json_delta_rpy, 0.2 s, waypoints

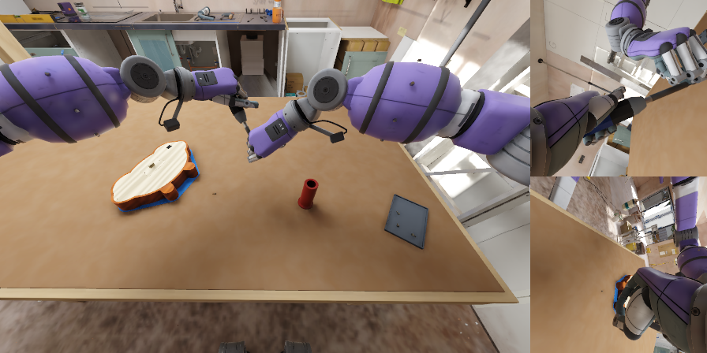R 531 16 924, 47 30 -83, -60 80 -6, 0, tips 17 42 107, 19 50 108, 6 44 66, -10 42 58. L 649 73 1005, 60 -29 -74, -12 89 -45, 0, tips 64 -97 79, 21 -40 84, 5 -35 73, -11 -33 66. Base. Head 0 50. Camera 179 0 1254, 64 0 -77, 0 -100 0

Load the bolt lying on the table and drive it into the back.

{"right": {"position": {"x": 0.0, "y": -0.2, "z": 0.8}, "rotation": {"roll": 0.0, "pitch": -0.1, "yaw": 0.0}, "thumb": {"thumb_x": 2.1, "thumb_y": 10.3, "thumb_z": -6.5}, "index": {"index_x": 2.1, "index_y": -9.3, "index_z": -6.6}, "middle": {"middle_x": -0.1, "middle_y": 0.1, "middle_z": 0.3}, "ring": {"ring_x": 0.0, "ring_y": 0.3, "ring_z": 0.8}}, "left": {"position": {"x": -0.4, "y": -0.1, "z": 1.4}, "rotation": {"roll": 0.0, "pitch": 0.1, "yaw": 0.0}, "thumb": {"thumb_x": 0.5, "thumb_y": 0.8, "thumb_z": 0.5}, "index": {"index_x": 0.1, "index_y": 0.5, "index_z": -5.6}, "middle": {"middle_x": -0.2, "middle_y": -1.8, "middle_z": -4.9}, "ring": {"ring_x": -0.1, "ring_y": -1.7, "ring_z": -3.0}}, "base": {"forward": 0.0, "left": -0.2, "turn_left": 0.0}}
